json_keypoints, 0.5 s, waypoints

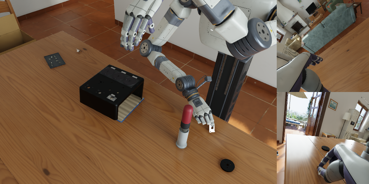R 333 129 793, -6 57 -82, 63 66 41, 0, tips 16 39 123, 17 51 124, 7 45 63, -10 43 56, -22 42 51. L 618 -57 1278, 0 0 -100, -100 0 0, 96, tips 15 12 123, 21 -106 124, 4 -106 125, -13 -107 122, -28 -104 102. Base. Camera 1074 361 1611, -55 -51 -66, -68 74 0
{"right": {"points": [340.6, 60.4, 891.3, 326.7, 122.0, 788.8, 339.3, 135.3, 797.0], "thumb": [15.7, 39.0, 122.6], "index": [17.4, 51.1, 123.7], "middle": [6.6, 45.1, 62.9], "ring": [-10.2, 43.0, 55.9], "little": [-21.8, 41.7, 50.6]}, "left": {"points": [617.7, -57.2, 1398.0, 559.7, -57.1, 1278.0, 675.7, -57.0, 1278.0], "thumb": [15.0, 12.0, 123.1], "index": [21.1, -105.6, 124.2], "middle": [4.0, -106.2, 125.3], "ring": [-12.6, -106.9, 121.5], "little": [-28.2, -104.4, 102.2]}, "base": [0.0, 0.0, 0.000]}

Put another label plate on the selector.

{"right": {"points": [340.9, 60.9, 906.4, 326.9, 122.5, 803.9, 339.5, 135.7, 812.1], "thumb": [16.1, 44.2, 120.9], "index": [17.6, 45.2, 120.8], "middle": [6.6, 45.2, 62.9], "ring": [-10.4, 43.3, 55.8], "little": [-21.4, 41.7, 50.5]}}
